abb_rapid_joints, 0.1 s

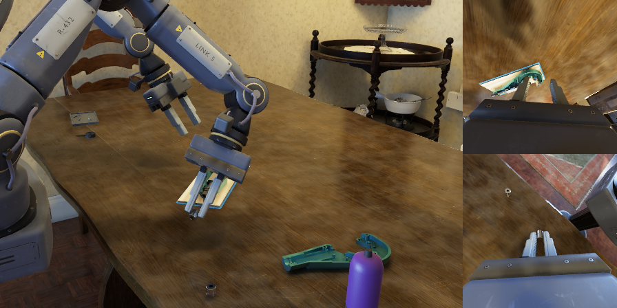R joints -30 59 -56 91 6 77 114, 383 -289 73, -59 -20 -78, -66 68 32, 14. L joints -16 39 -4 102 -6 16 124, 547 47 104, 39 -33 -86, 89 38 25, 42. Torso joints 455. Base. Camera -16 -1023 511, 50 78 -37, 84 -54 1
T_ROB_R: MoveAbsJ [-29.6,59.1,-55.6,91.4,6.2,77.4,113.7], vmax, fine, tool0;
T_ROB_R: g_MoveTo 14.4;
T_ROB_L: MoveAbsJ [-16.4,39.0,-4.1,102.1,-5.9,16.4,124.0], vmax, fine, tool0;
T_ROB_L: g_MoveTo 42.2;
Set_torso [454.5];
Set_base [0.0,0.0,0.0];

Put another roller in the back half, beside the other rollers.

T_ROB_R: MoveAbsJ [-31.1,54.9,-51.2,91.8,2.2,75.4,101.6], vmax, fine, tool0;
T_ROB_R: g_MoveTo 0.2;
T_ROB_L: MoveAbsJ [-10.2,34.6,-0.7,102.3,-12.6,27.4,108.7], vmax, fine, tool0;
